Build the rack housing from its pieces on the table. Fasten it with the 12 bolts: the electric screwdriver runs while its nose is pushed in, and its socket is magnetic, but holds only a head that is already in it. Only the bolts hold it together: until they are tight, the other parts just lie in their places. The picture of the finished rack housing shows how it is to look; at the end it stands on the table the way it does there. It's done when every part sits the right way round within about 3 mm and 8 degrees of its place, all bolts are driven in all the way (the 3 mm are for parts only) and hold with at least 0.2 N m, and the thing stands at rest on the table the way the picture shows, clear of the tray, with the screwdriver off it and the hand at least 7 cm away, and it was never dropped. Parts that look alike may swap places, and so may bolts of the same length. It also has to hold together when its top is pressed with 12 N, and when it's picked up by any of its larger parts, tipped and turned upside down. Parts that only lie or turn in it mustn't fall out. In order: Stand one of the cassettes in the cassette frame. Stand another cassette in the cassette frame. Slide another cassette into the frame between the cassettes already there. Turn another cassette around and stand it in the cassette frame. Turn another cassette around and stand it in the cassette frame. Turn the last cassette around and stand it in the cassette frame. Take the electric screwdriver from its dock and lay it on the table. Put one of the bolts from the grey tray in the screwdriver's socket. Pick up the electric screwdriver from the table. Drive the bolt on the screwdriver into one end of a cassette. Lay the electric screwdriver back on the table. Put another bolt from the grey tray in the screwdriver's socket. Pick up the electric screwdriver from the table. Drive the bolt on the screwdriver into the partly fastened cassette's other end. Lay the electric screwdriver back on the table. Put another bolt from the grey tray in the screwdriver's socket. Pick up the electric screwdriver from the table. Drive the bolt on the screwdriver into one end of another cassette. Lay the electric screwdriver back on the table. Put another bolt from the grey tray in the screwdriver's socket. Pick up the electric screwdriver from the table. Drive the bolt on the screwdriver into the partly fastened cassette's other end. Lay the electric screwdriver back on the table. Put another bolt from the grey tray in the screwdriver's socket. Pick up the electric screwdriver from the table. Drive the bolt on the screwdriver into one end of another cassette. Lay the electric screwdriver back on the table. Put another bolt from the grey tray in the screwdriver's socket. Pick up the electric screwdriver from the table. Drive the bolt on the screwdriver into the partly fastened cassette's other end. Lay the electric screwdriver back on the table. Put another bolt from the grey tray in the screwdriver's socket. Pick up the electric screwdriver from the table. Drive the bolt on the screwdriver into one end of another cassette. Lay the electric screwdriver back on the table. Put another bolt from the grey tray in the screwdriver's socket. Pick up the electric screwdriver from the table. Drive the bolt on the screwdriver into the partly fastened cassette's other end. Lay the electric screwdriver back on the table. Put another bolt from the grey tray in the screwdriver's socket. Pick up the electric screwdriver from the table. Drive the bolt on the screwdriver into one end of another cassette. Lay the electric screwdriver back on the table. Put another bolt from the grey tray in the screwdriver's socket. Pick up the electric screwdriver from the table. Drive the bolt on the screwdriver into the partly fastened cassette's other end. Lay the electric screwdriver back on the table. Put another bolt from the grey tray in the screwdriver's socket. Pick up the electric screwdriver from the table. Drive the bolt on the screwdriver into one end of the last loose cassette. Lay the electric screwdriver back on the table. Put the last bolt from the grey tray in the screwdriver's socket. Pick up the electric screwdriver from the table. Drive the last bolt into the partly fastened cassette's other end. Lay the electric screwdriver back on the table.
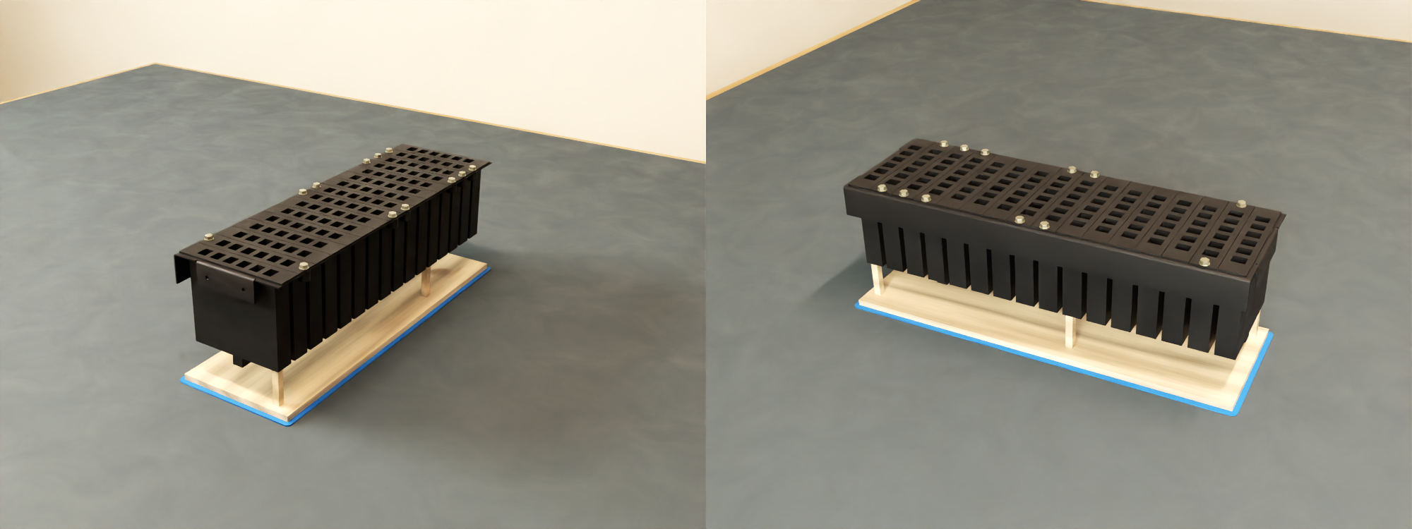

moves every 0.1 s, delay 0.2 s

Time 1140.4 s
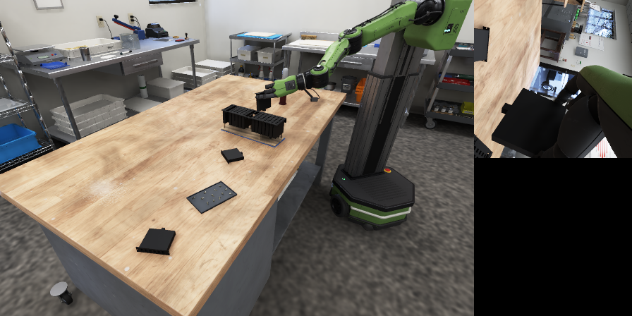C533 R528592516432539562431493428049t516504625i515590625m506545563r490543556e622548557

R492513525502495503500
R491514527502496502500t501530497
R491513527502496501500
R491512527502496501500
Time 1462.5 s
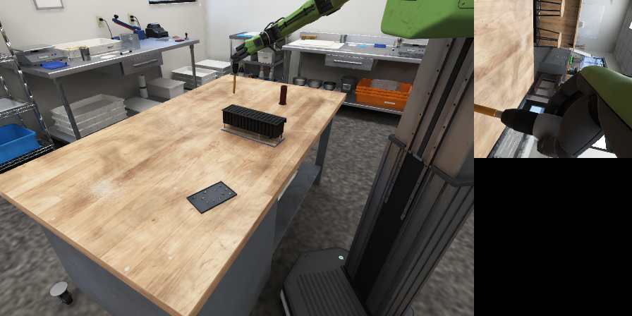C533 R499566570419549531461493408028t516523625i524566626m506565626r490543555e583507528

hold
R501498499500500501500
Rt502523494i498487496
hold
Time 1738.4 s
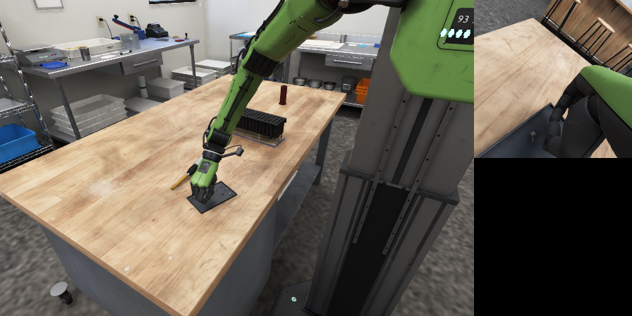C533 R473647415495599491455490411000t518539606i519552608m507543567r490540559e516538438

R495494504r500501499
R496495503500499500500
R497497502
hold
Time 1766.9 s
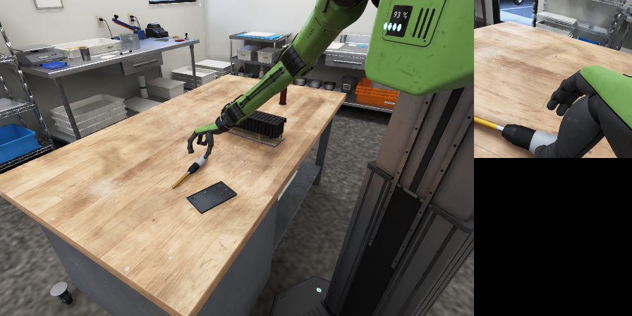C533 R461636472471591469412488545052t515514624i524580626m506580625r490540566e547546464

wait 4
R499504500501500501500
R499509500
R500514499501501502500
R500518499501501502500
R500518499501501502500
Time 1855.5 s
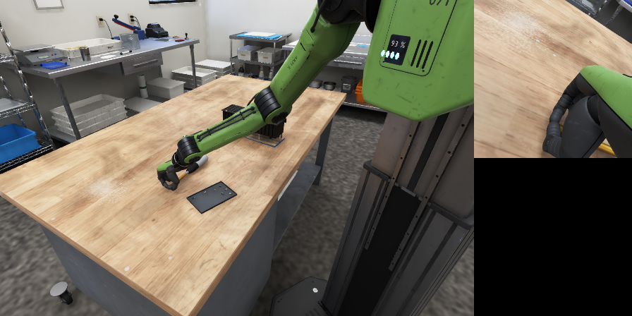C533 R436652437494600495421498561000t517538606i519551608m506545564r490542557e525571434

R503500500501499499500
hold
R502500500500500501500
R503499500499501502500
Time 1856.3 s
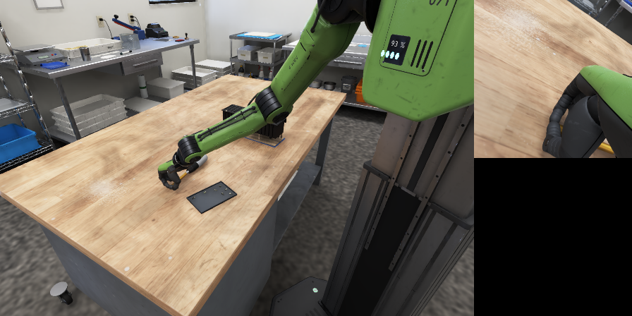C533 R438652437495600496420498560000t518538606i519551608m506545564r490542557e526571435

R502500499
R502500499
hold
R501501500501499499500
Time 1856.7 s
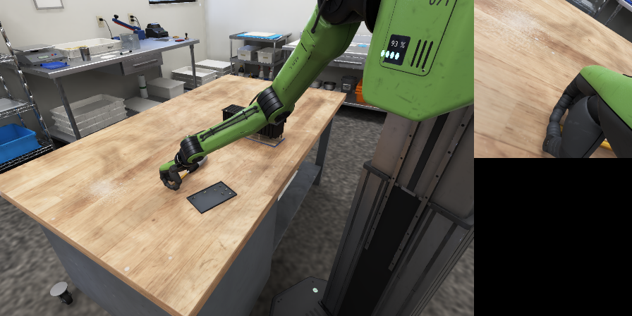C533 R438652437493600494421498561000t517538606i519551608m506545564r490542557e528571436

R500501501502499498500
R500500501502499498500
R500500501
R499500501
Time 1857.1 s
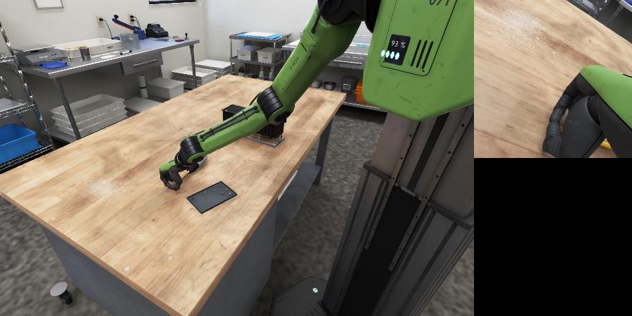C533 R439652437494600495420498561000t518538606i519551608m506545564r490542557e527571436

R499501500
R499501498499501501500
R499500496
R498499495499500501500
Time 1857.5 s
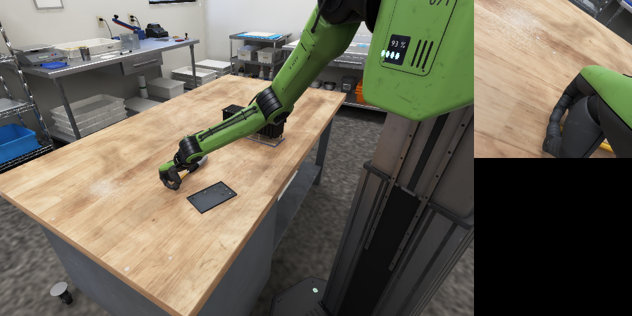C533 R438652437495600496420498560000t518538606i519551608m506545564r490542557e527571435

R498499496
hold
hold
hold
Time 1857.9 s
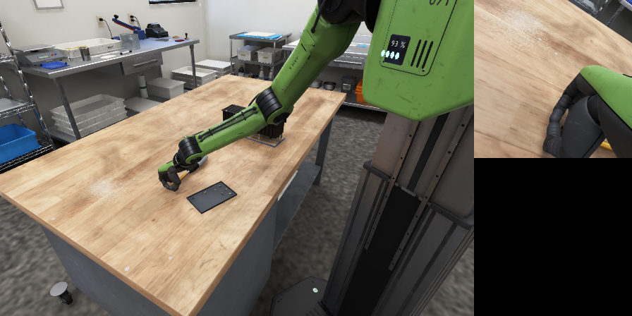C533 R438652435494600495420499561000t517538606i519551608m506545564r490542557e527572435

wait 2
R500499500
R500497500
R501493500500501501500
R503490502500502502500
R504489504500502502500
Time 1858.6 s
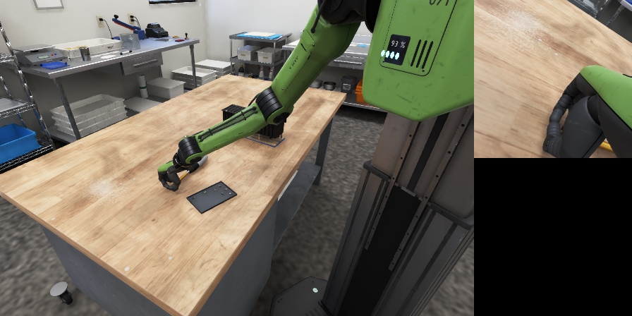C533 R438651435494600495420498560000t517538606i519551608m506545564r490542557e527572435

R504490506500502502500
R503491507500502502500
R504494508500502502500
R504496508499501502500
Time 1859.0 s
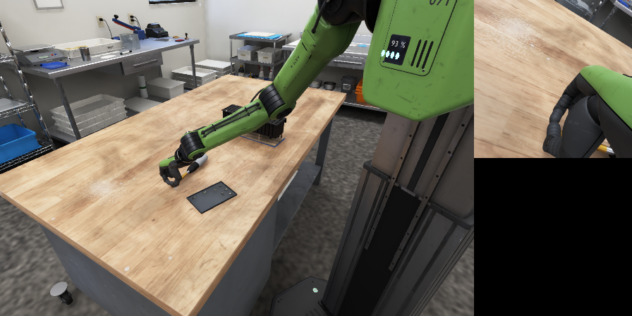C533 R439647437491599495422496563000t517538606i519551608m506545564r490542557e529570440

R505499506
R503499504500500501500
hold
R500500501
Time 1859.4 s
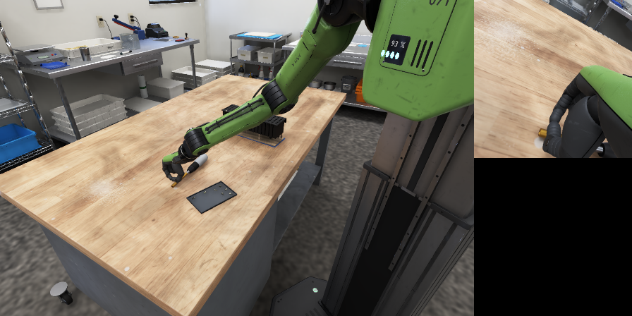C533 R441645440488599494423495564000t517538606i519551608m506545564r490542557e531568443

hold
hold
hold
hold
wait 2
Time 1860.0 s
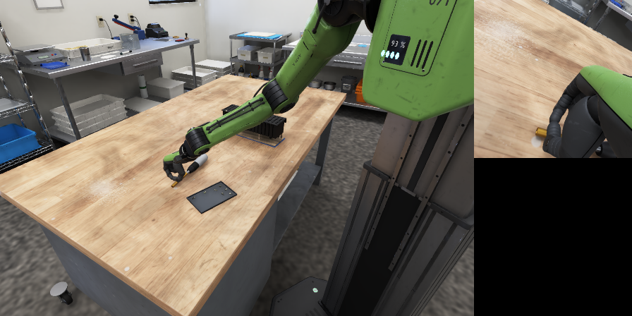C533 R441645441488599494423494564000t517538606i519551608m506545564r490542557e532568444

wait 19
R500500499
R499500498499500501500
R497501495498499501500
R496503493498498501500
R496505492498498501500
R496506491
R496506491499499500500
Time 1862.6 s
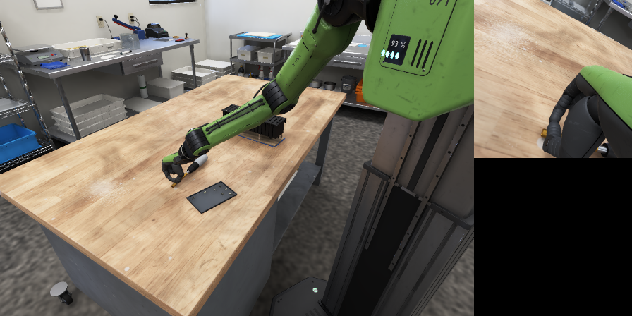C533 R440646439487599492423495563000t517538606i519551608m506545564r490542557e531568443

R496507493499499500500
R497508496500499500500
R499507498500499500500
R501505500
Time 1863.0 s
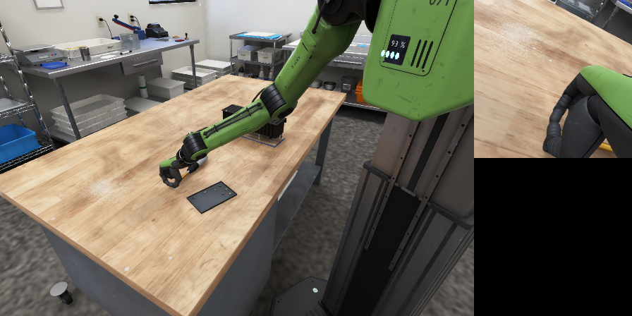C533 R438649435487599490422496562000t517538606i519551608m506545564r490542557e530570439

R502503502500500500500
R501501502
R501501502
R501500502
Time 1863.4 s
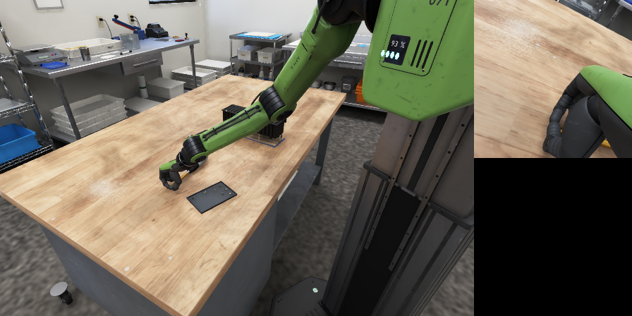C533 R438651435488599489421497561000t517538606i519551608m506545564r490542557e529571438

R501500502
R501500502
hold
R500500501501500500500
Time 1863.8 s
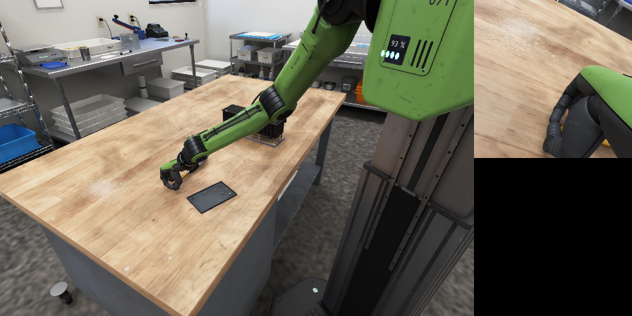C533 R438651436487599490421496561000t517538606i519551608m506545564r490542557e529571438

R499500501501500499500
R499500501501500499500
R500500501
R500499501501500499500
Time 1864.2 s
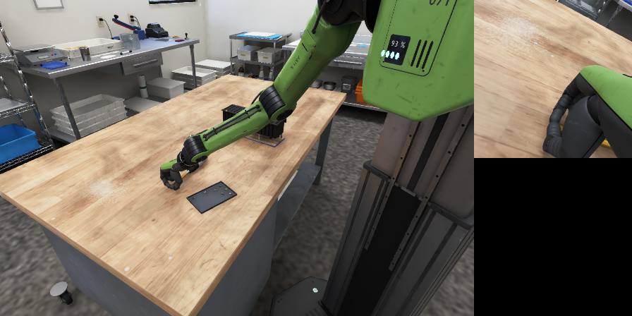C533 R438651437488599490421496561000t517538606i519551608m506545564r490542557e529571438

R501498501502500499500
R501498500502500499500
R503500500502499499500
R503500499501499499500
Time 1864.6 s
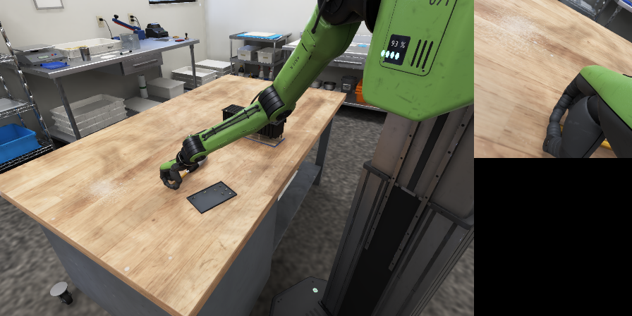C533 R438651437489599492421497561000t517538606i519551608m506545564r490542557e529571438

R504500499
R503500499
R502501500501500499500
R502501500
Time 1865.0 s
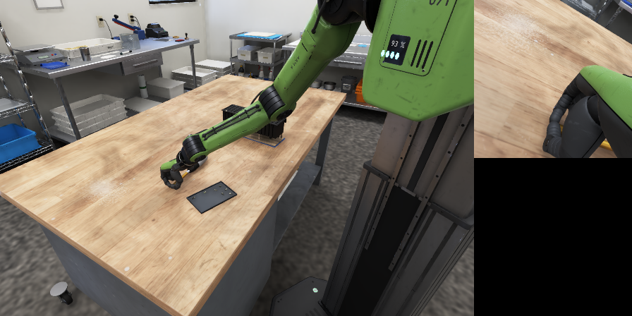C533 R439651437491599493420497560000t517538606i519551608m506545564r490542557e529571438

R502501500501499499500
R502501500
R503501500501499499500
R503500500502499498500
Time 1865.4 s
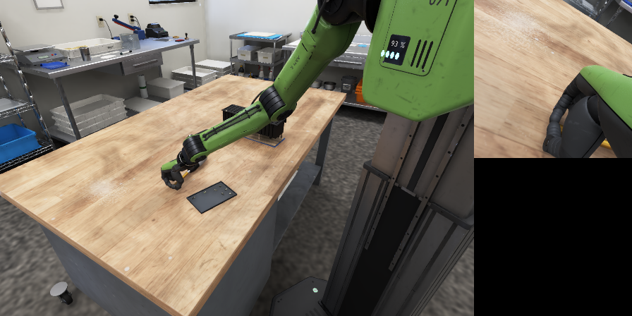C533 R440651437492600494420497560000t517538606i519551608m506545564r490542557e529571438

hold
R500499499501499499500
R500500500502499499500
R499500501501500499500
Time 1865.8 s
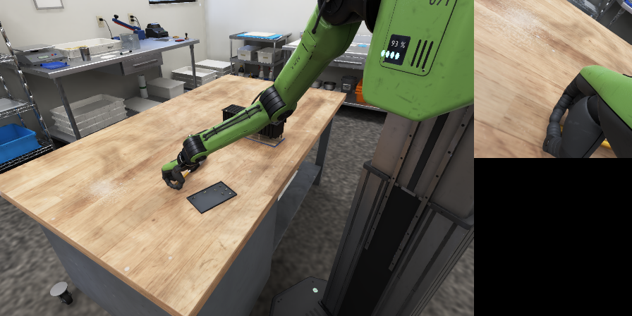C533 R441651437495600496419498559000t517538606i519551608m506545564r490542557e530571438

R499500501
R498500501
R497500502499501501500
R497499501499501502500
